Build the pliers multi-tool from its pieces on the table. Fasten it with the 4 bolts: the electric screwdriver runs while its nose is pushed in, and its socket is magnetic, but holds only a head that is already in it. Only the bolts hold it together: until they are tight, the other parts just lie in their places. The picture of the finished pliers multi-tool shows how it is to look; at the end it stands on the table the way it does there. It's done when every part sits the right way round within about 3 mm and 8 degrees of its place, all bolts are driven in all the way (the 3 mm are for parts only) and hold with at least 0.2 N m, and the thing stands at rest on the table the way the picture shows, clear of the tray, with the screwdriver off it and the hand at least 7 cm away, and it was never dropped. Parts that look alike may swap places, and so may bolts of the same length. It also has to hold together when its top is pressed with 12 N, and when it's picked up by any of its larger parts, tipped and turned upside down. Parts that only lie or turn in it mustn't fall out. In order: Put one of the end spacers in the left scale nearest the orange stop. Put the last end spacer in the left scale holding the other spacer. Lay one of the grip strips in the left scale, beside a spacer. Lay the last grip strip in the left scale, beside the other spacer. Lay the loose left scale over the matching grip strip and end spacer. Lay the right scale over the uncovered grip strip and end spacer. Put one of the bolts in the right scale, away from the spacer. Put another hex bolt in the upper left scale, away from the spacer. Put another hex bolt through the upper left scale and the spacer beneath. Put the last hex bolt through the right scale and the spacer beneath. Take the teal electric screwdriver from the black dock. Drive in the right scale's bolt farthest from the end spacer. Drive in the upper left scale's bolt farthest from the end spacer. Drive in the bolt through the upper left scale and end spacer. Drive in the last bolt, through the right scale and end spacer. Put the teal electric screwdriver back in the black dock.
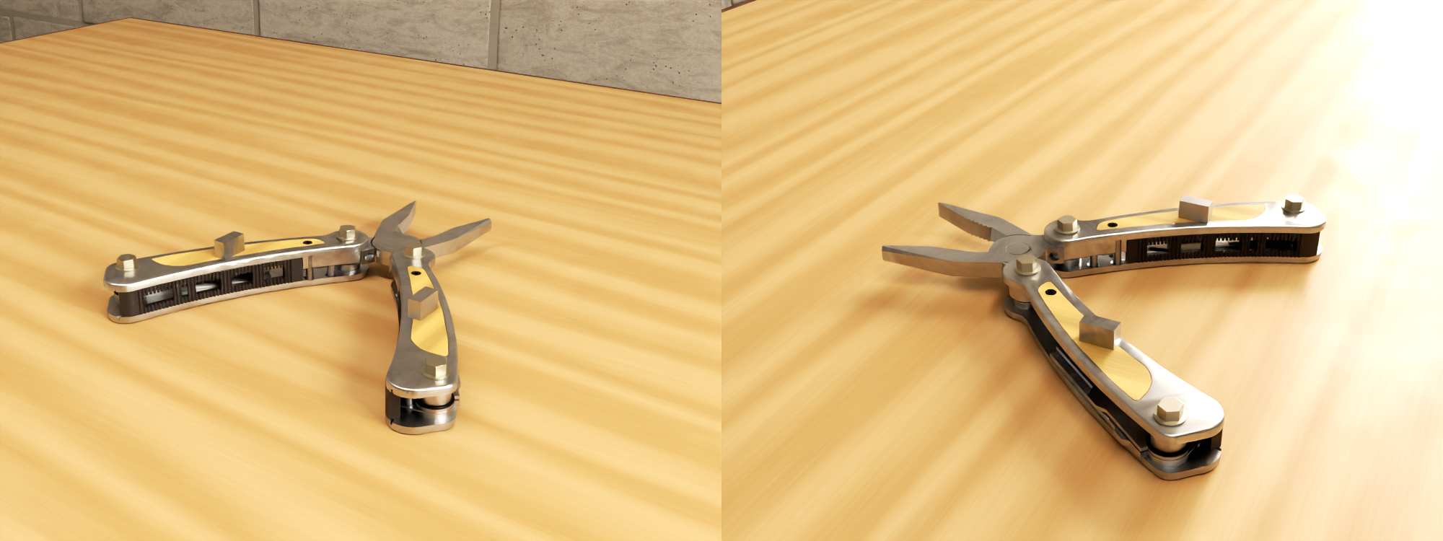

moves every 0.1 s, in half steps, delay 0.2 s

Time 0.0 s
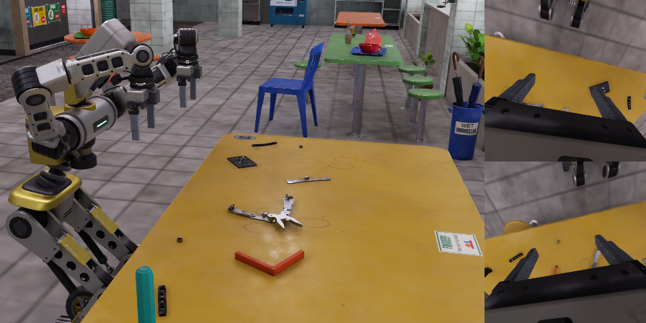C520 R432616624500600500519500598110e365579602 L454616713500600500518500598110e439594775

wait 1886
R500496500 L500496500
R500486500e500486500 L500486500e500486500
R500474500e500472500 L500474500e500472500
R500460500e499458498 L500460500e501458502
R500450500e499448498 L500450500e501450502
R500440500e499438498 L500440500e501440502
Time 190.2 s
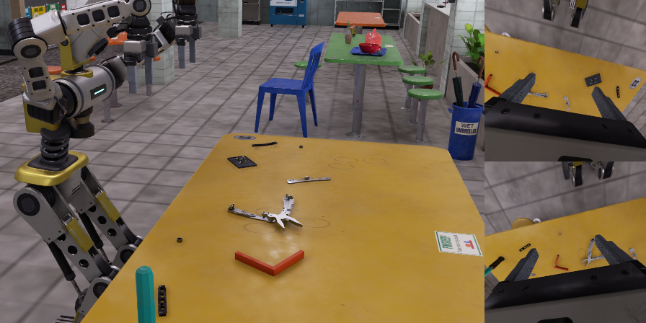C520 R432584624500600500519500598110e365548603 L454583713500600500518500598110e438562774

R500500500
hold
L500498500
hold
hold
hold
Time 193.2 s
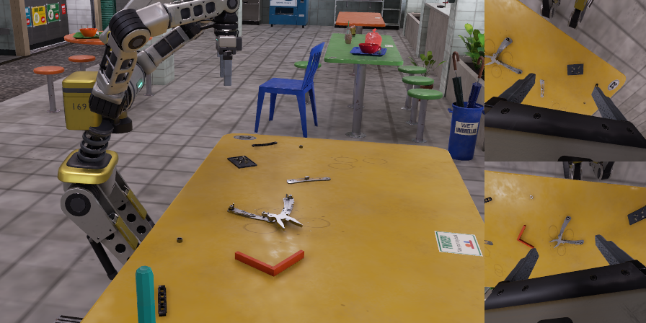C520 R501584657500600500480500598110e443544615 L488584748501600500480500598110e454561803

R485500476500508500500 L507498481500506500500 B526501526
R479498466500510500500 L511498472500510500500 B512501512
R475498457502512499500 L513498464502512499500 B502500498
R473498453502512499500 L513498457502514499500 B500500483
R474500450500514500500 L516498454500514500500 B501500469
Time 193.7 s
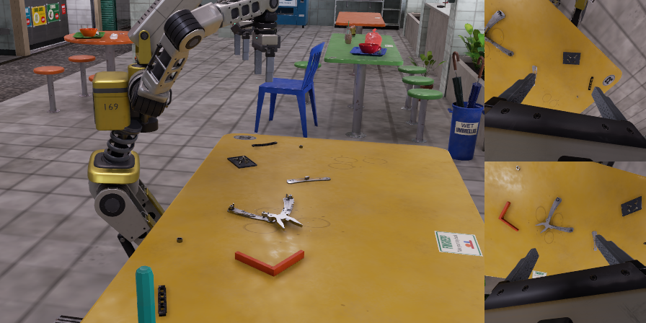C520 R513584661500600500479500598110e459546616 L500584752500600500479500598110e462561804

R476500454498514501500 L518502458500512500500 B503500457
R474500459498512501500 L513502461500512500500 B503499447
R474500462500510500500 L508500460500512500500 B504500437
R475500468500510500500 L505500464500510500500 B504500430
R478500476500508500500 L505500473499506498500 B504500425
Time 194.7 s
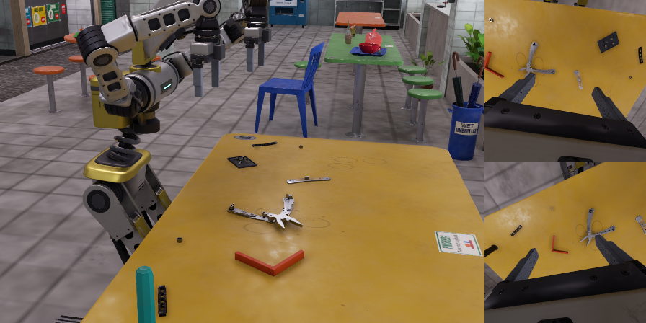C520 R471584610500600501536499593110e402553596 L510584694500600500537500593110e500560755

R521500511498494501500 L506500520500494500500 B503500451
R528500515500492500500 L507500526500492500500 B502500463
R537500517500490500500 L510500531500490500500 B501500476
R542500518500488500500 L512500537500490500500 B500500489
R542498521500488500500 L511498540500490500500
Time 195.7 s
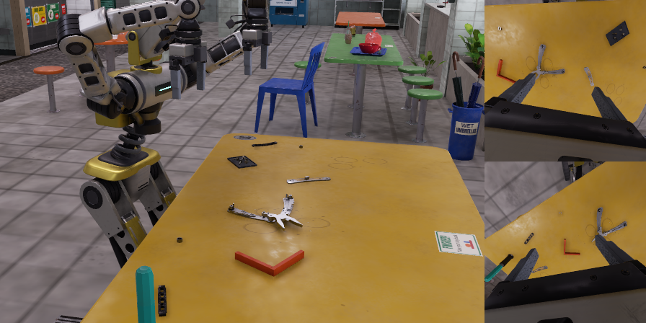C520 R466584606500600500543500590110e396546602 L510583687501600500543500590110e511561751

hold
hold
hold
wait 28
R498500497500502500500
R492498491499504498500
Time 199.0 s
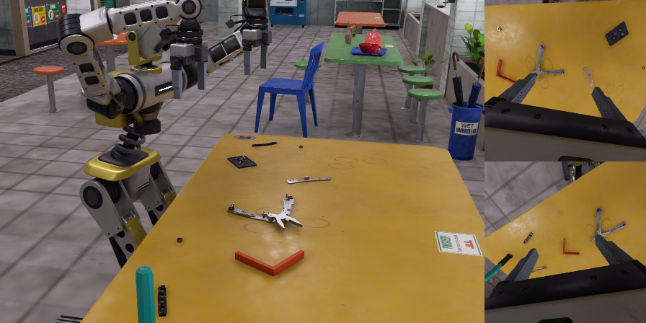C520 R466584606500600500543500590110e396546602 L510583687500600500543500590110e511561751

R486498485499506498500
R481498481499508498500e477502500
R475498475501512497500
R470498471500514496500e465506501
R465502467500516496500
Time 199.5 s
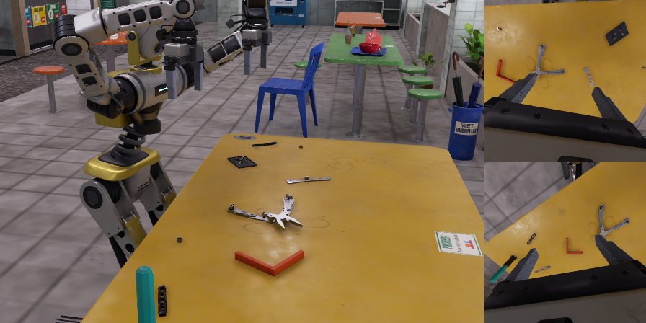C520 R462583602502600500549499587110e392548601 L510583687500600500543500590110e511561751

R463502467500516496500e458510501
R459506464501518494500e453512501
R454508465503520493500e451518500
R452514464506520494500e448526497
R450518465506520494500e450532496
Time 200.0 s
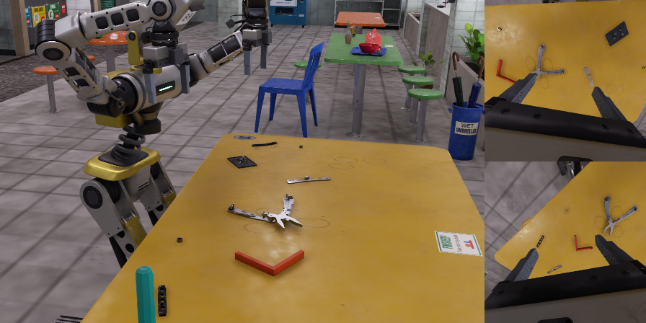C520 R452584593507600500562495578110e380551601 L510583687500600500543500590110e511561751

R452524469507518493500e449536494
R454530472510518494500
R457536477510516494500e455546493
R463544483513514494500
R469546489513512494500e463552490
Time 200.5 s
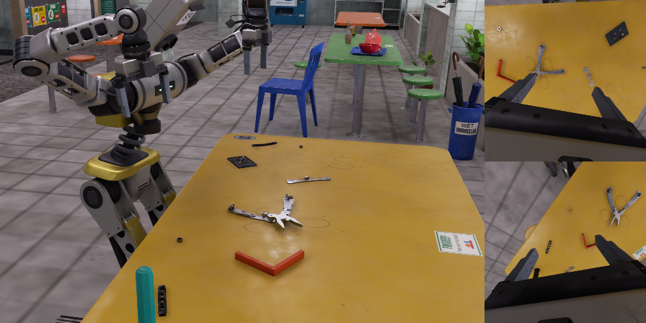C520 R439592585514599507574485566110e366562599 L510583687500600500543500590110e511561751

R477550493516510495500
R487554501516506495500
R495556508516504495500e487562482
R504554514514500496500e496566479
R514550519512496497500e505562478
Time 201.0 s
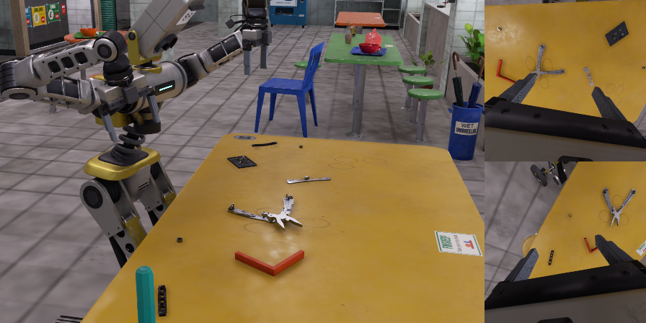C520 R434605584521596519577472557110e359578595 L510583687500600500543500590110e511561751

R521548527512492497500e514558477
R528544534511490498500e520554476
R533540538509488499500e527548476
R537534540504486500500
R538530542503484501500e539534476
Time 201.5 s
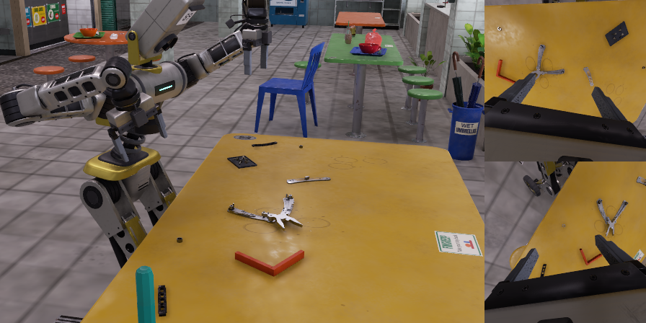C520 R440618592521593531572464559110e363592589 L510583687500600500543500590110e511561751

R537524543500482500500
R535518544497482502500e546518478
R532514544495482503500e547506480
R529512543492482503500e544498484
R526512538490482504500e544492487 Le499506498
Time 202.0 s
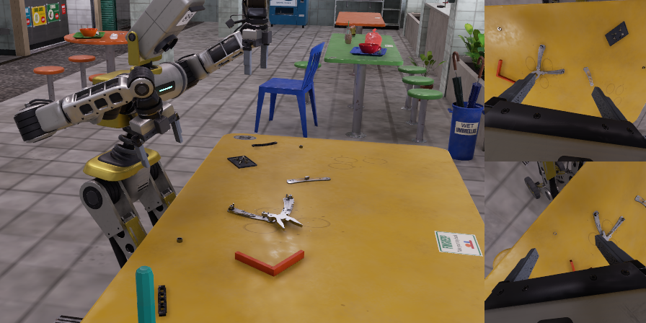C520 R450624605513594532561467572110e375598583 L510583687500600500543500590110e511561751

R522508536488482503500
R521498534484482505500e547474489
R520494535480482506500 Le497498499
R514500526482486504500e537468495
R508504516486490504500e525466498
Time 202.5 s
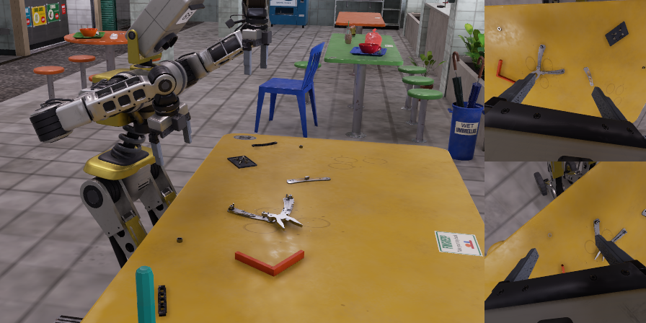C520 R455625613507597522552477582110e386596580 L510583687500600500543500590110e511561751

R506498513485490502500
R503502512486492504500e522476501
R503500508486494504500
R500498504488494503500e514474503
R500500504489496502500
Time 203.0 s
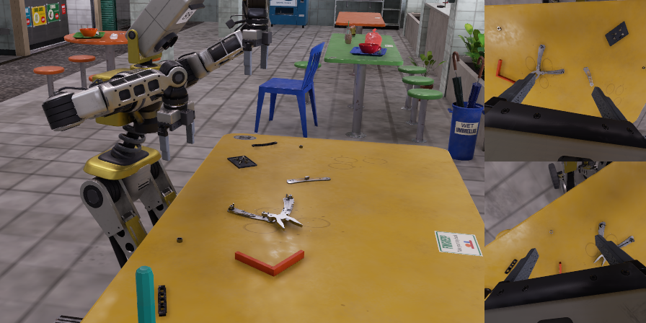C520 R456626616501600508545492589110e393588580 L510584687500600500543500590110e511561751

R501500502491496501500e508480505
R500500500492498503500
R500498500494498501500
hold
hold
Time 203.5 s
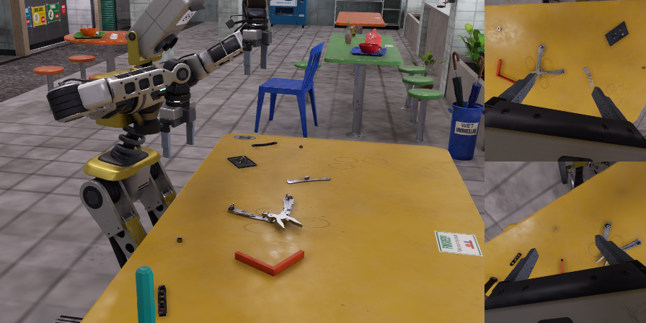C520 R457626617500600501543499590110e395584581 L510583687500600500543500590110e511561751

hold
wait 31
L503506508500498500500
L508512516500496500495e499498524
L515526535500490500500e497494547
L520536551500484500495e493494568
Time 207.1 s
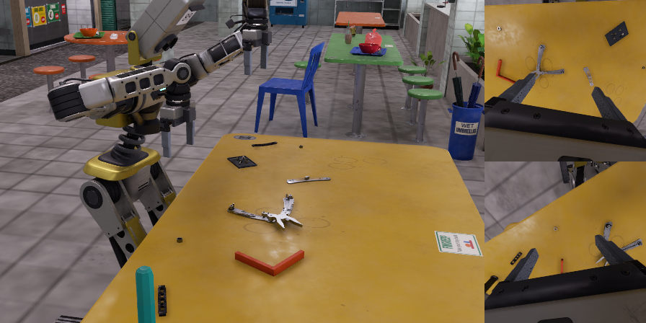C520 R457626616500600501543499590110e395584581 L511585688500600500542500591105e511561753

L528546567500480500500e489498585
L533552576500478500494
L534556580500478500500e497530585
R500500500498500501500e499492503 L534558580500476500495
L534556580500476500500
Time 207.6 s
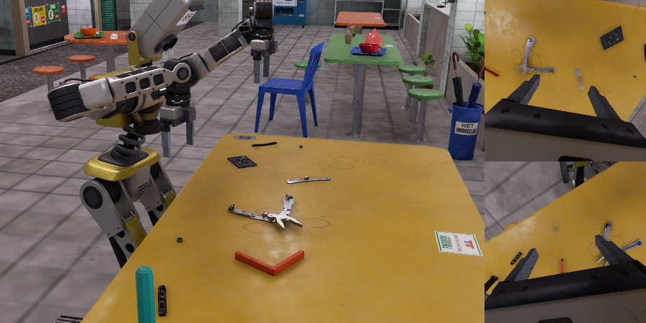C520 R457626617500600501543499590110e395584581 L517596704500600500527500596094e509564774

L534558580500476500494
L534556580500476500500e485542571
L534556580501476502495
L534556580500478500500
L534560580500478500495
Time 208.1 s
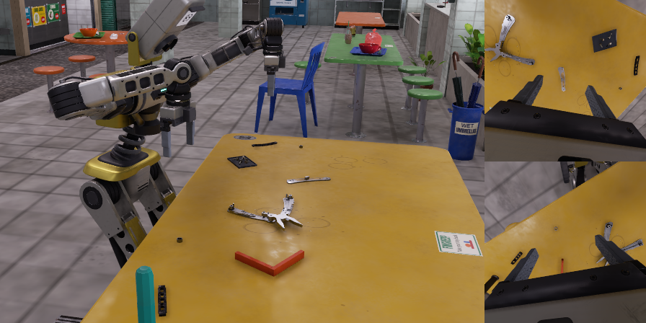C520 R457626616499600500543500590110e395582581 L526611725500600500505500600078e506576794

L534558580502476499500
L534558580502476499495
L533556579500476500500
L532556581500476500494
L532556581500476500500
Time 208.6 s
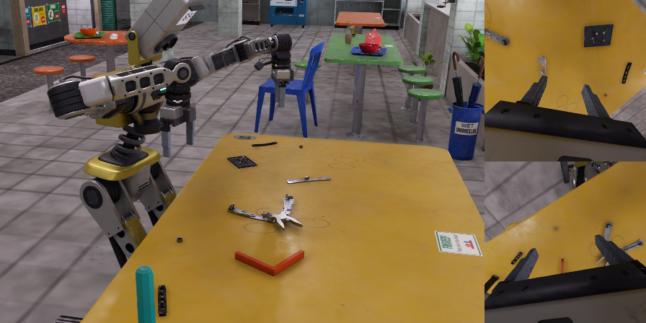C520 R457626616499600500543500590110e395583581 L535627747500600500483500599068e497589808

L532558581502478499495
L534558580502478499500
L534558580500476500494
L534558580500476500500
L534556580500476500495
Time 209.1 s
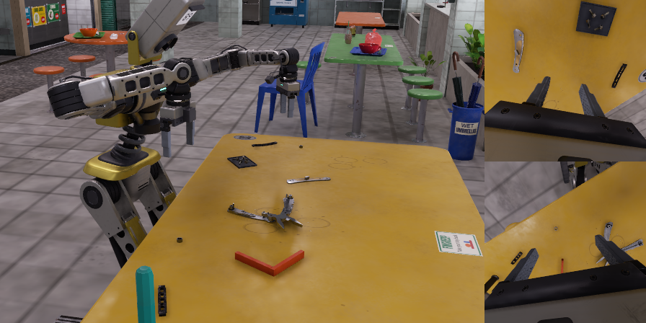C520 R457626616500600500543500590110e395583581 L544642769500600500463500593051e489597816

L534556580502476499500
L534556580502478499495
L535558582502478499500
L535558582499476498494
L535558582499476498500
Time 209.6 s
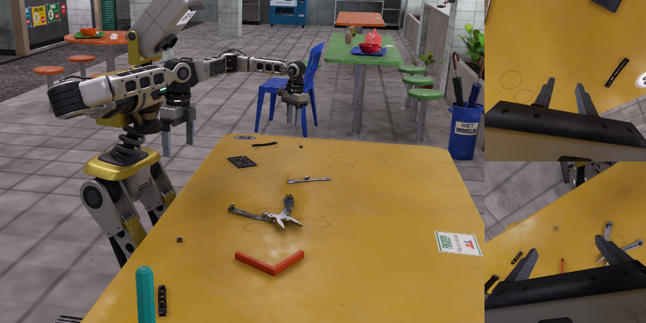C520 R457626616500600500543500590110e395583581 L553657790500600500443500583041e486599818

L536558579502476499497
L532556570502480499500e529496479
Re500504500 L526552560500482500500
L519544542499488498500e527502479
Re500506500 L512538526501492497500
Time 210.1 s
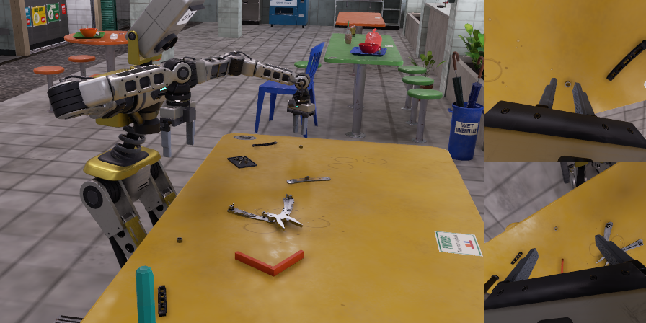C520 R457626616500600500543500590110e395582581 L562673811500600500428500569032e493600813

L507526512e514498489
Re500508500 L502520503500498500503
L502508499500500500500e507494493
Re500506500 L498504501501500502495
Le502492499
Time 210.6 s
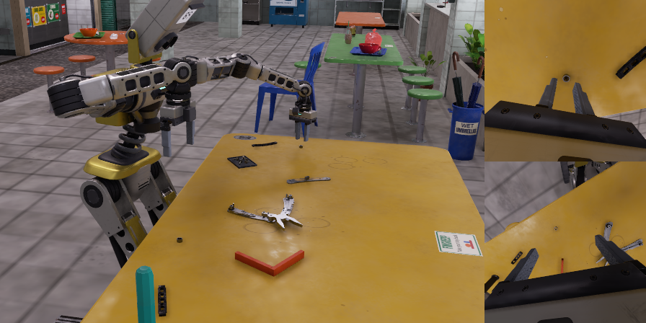C520 R457626616500600500543500590110e395582581 L564681816500600500424501565035e496602811

hold
hold
L498502501500500500500
hold
L500500500
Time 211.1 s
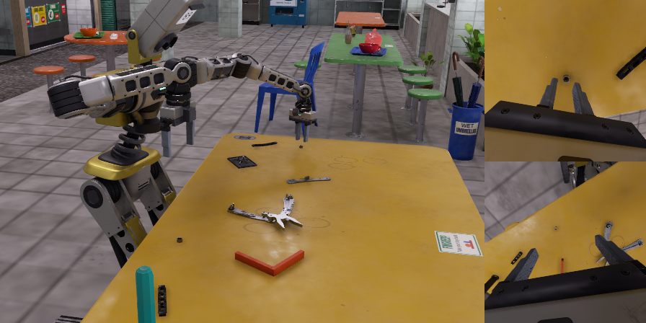C520 R457626616500600500543500590110e395582581 L564681816500600500424500565030e496601811

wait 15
L500502500
L500506500
L498514501
L498524501
L498528501
L498522501
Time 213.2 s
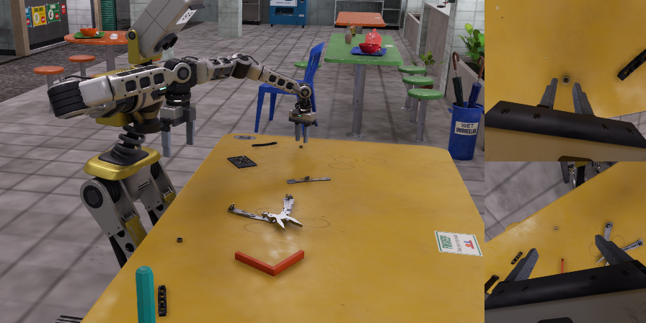C520 R457626616500600500543500590110e395582581 L563683816500600500424500565030e497602810

L500514500
hold
L500502500
hold
hold
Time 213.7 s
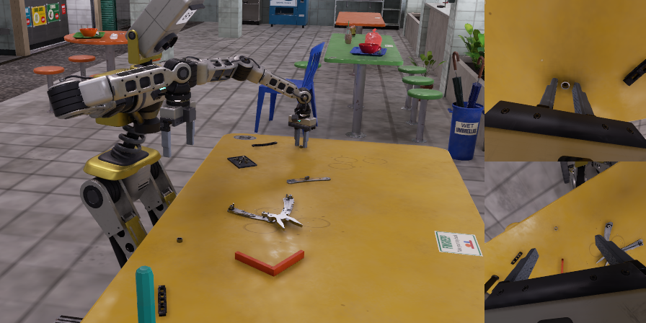C520 R457626616499600500543500590110e395582581 L563687817500600500424500565030e498603809

hold
hold
hold
hold
hold
hold
hold
hold
hold
L500500500500500500470
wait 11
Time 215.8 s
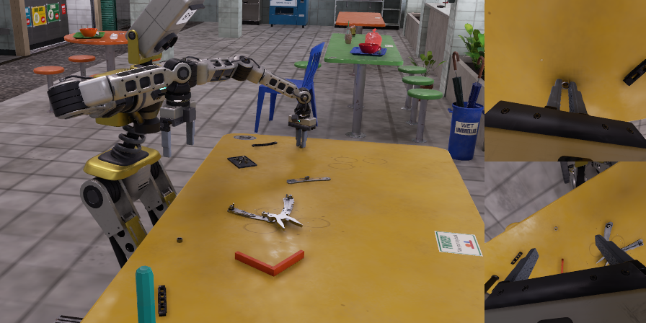C520 R457626616499600500543500590110e395582581 L563687817500600500424500565015e498603809

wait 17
L500494500
R501500502 L499486498
R504504507504504502500 L496472490498500504500
R509506514508510505492 L493460481494498506500
R518512529516518511500 L483456458489494512500
R528518544524526516483 L474458436483492518500
R538524557532534520500 L467468417478488525500
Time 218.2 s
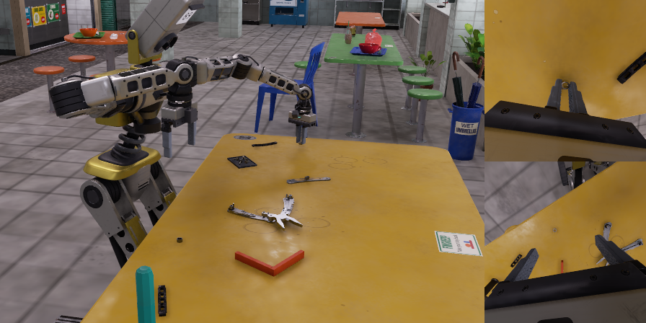C520 R458627619497600504547498588102e399582581 L562681814497600497423500564015e496601811

R545528564537538524492 L461478404473486529500
R548528569539542525500 L458482396473486531500
R551528570539542525491 L457482395470486531500e515496486
R552526571539542525500 L457482395470484531500
R553526573539544525492 L457482395470484531500
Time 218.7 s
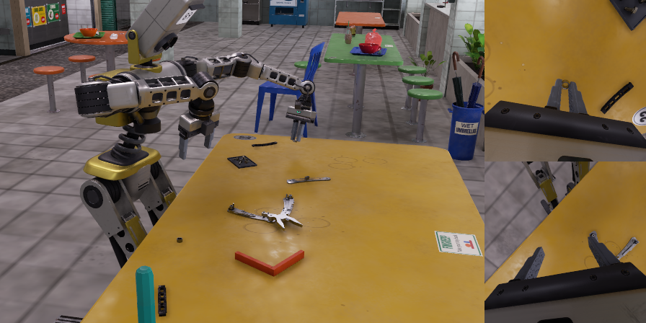C520 R469633635483591538575487565076e415583582 L553673790476594474417494556015e498600809

R552526571539544525500 L459482393470486531500
R554524567539542525492 L458480396470486531500
R555522565539542525500 L459480398471484530500
R556522566539544525491 L461480397471484530500e510506489
R558522565539544525500 L463478396470486531500
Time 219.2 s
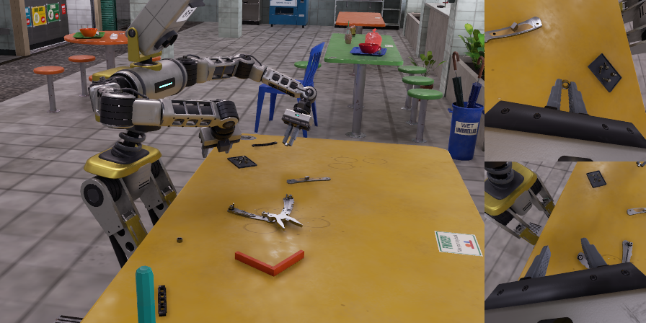C520 R483640654485567573596492526060e427593584 L542668762458573447413484547015e500602807

R559522564539544525492 L465478399470486531500
R559524564538544526500 L465478399473484531500e513514487
R558522563539544525491e523562514 L467476398471484530500
R561522559539544525500 L467476398471484530500e513518487
R562520558538542523494 L466474401470484531500
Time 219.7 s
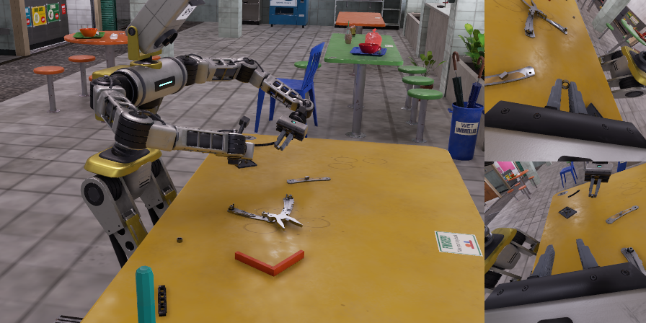C520 R498646672506536593598515488034e434608588 L532662734450543425414470541015e503606804

R557518554535540523500 L466472401471484530500
R551520551532536520497 L465478404471486530500
R539514544524528516500 L471480412474486526500
R530510536515520509500 L475484423479486523500e513524475
R519504523508510505500 L482488445485490517500
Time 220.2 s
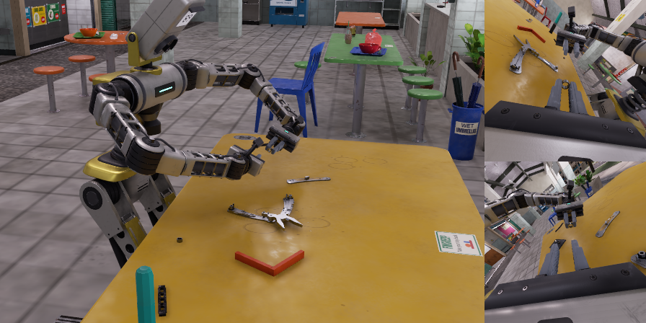C520 R513652686534510593583543465025e438627595 L523656708454508412418457539015e506612798

R510502515503504501500 L489494467490494511500
R504500507 L496498486
hold
hold
hold
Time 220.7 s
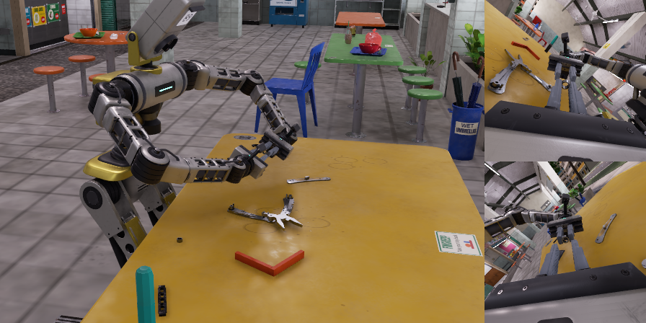C520 R516653691540507591579547462025e440630598 L520653697459494409421452539015e508615795

L500500500
R500500500
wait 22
R501500502
R503500505
R505500511
R509502518
R511502521
R512502523
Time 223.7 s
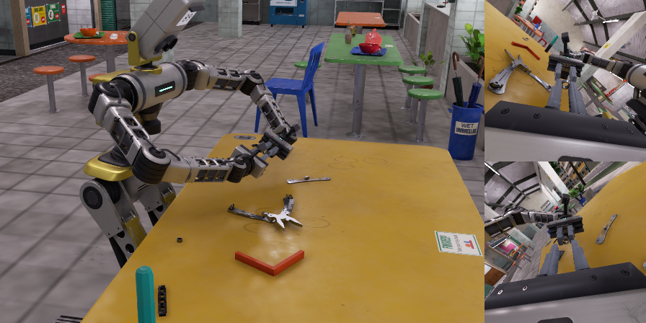C520 R517653693540507591579547462025e441630599 L520653697459494409421453539015e508615795

R511502521
R508502516
hold
R502500503
R501500502500500500475
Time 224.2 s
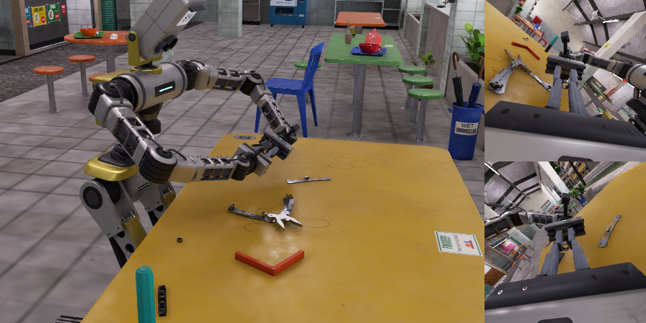C520 R520653698540507591579547462025e444632603 L520654698459494409421453538015e508615795

hold
hold
hold
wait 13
L499500498498500501515
hold
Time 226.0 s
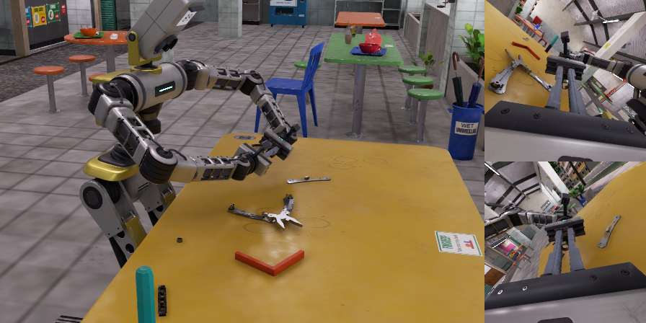C520 R520653698540507591579547462015e444632603 L520654698459494409421453538015e508615795

hold
hold
hold
R499500503
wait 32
R495500496498498501500 L502500503502500499500
R490500488495496503500 L506500510
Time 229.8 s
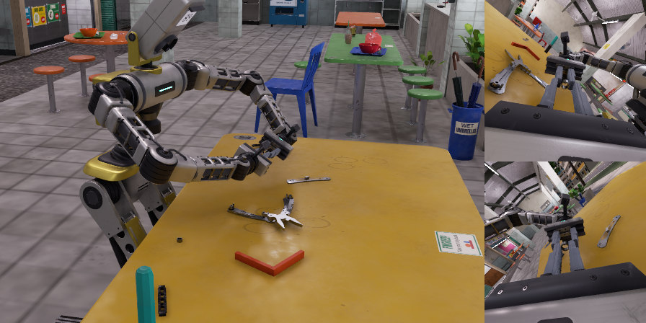C520 R520653698540507591579547462015e444632603 L520654698459493409421452539030e508615795

R483500473483494506500 L513504518510500496500
R476500461470490512500 L522510524518500491500
R467502452458488517500 L529518520533500484500
R462510446446484520500e519338488 L534524512544500480500
R460516440440482521500 L535526499553502476500
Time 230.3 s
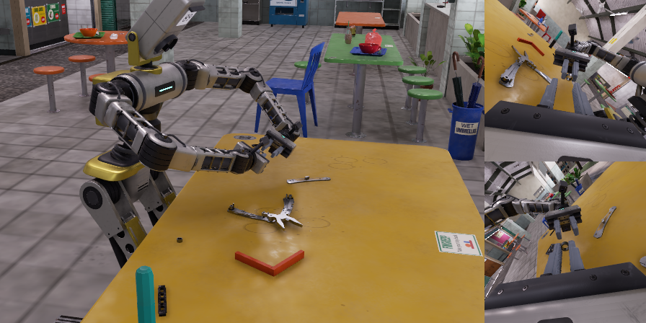C520 R514654690533528590578545458015e445613596 L524656702460509409418453532030e507611797

R459520438439482519500 L535528492558502473500
R459530438438482518500e519362552 L532528491557500474500
R461532437436482514500 L532520494549498476500
R462536436435482513500e518404569 L524514497539498483500
R463538434435482510500e519430564 L517508497526500488500
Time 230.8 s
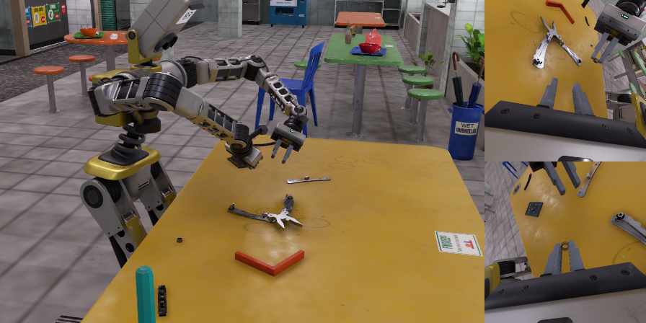C520 R504660674512576564580531448015e450575605 L533663701467558426408462511030e511598792

R461544435435482510500e521450563 L508506497513500494500e505490490
R463546438436482507500e525464567
R470548445446484504500e528478567
R476548454457488503500e527498551
R485544469471492502500e523516526
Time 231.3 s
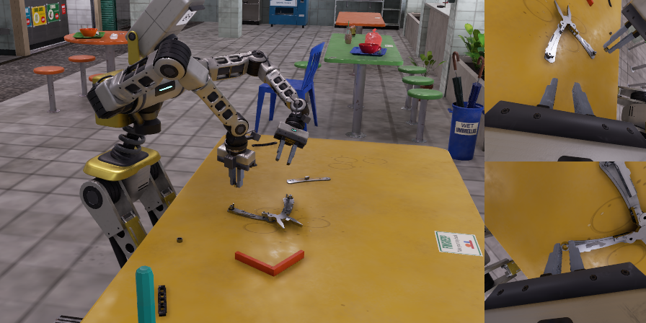C520 R495671657501599515586507450015e455563621 L535664701471568433406466506030e513594789

R490538485484496501500e519524504
R495528496
R498520501e507518493
hold
R500504500
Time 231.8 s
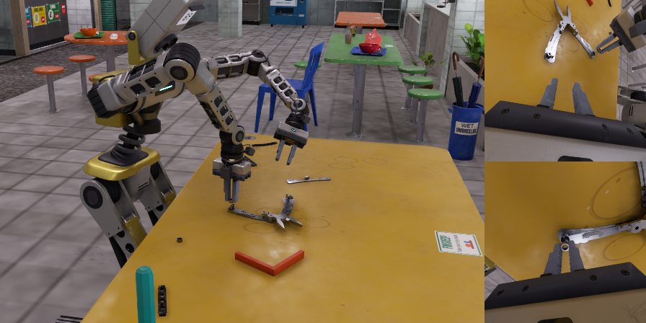C520 R492680653499600501588501453015e460567624 L535664701470568433406466506030e513594789

hold
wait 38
R501502502
R501504502e500512488
R500506500
R501506497e498514485
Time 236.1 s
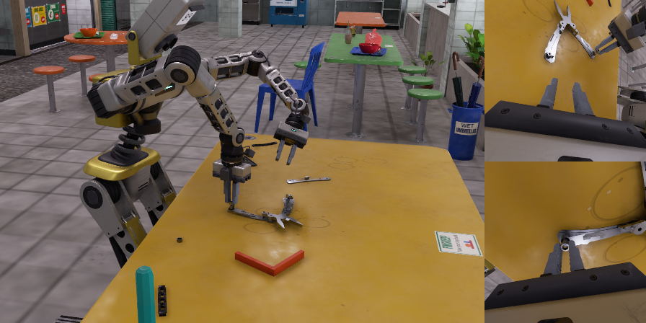C520 R492681653499600501588501453015e460569623 L535664701470568433406466506030e513594789

R502506499
R500506500e499514487
hold
R500504500e499512487
hold
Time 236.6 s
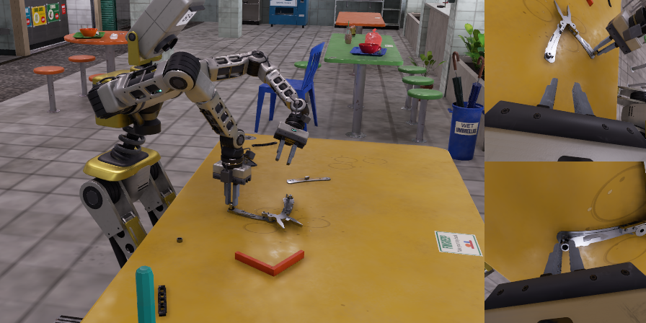C520 R492682653499600501588501453015e460572619 L535664701470568433406466506030e513594789

L500502500
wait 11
R500500500
hold
hold
hold
hold
hold
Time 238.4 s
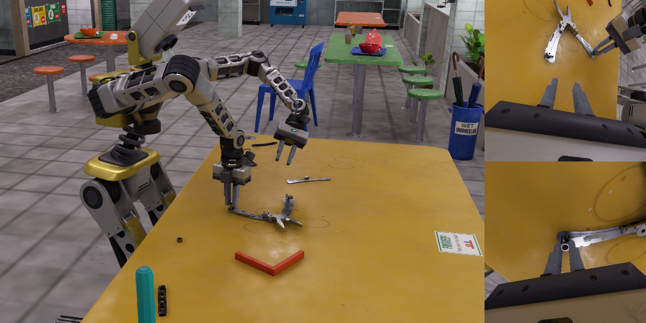C520 R493683653499600501588501453015e460573618 L535664701470568433406466506030e513594789

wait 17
R500502500
R500504500e500510493
R500508500
R500510500e501516490 L500500500
R500508500
hold
R500500500499500498514
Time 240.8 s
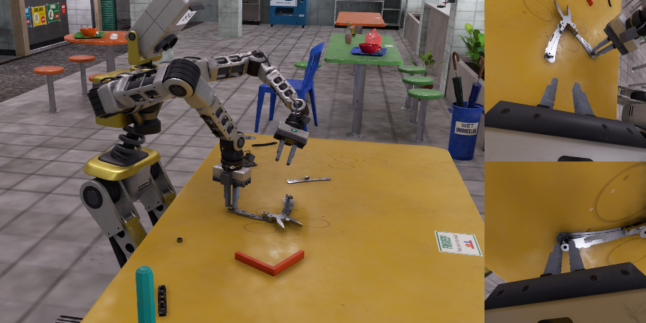C520 R493685653499600501588501453015e460576617 L535664701470568433406466506030e513594789

R500500500500500500512
R500500500500500500500
hold
hold
hold
